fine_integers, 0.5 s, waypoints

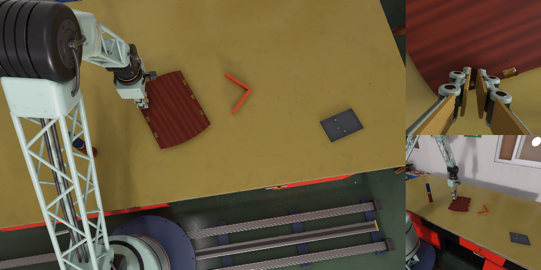R 645 -132 48, 0 -1 -100, -99 12 0, 11. Base. Camera 107 -308 1235, 30 -3 -95, -14 -99 -1
64470,-13219,4757,20763,-23427,150,1083,0,0,0

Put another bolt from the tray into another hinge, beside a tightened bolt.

64359,-14298,8708,20752,-23418,159,1084,-1,-39,0
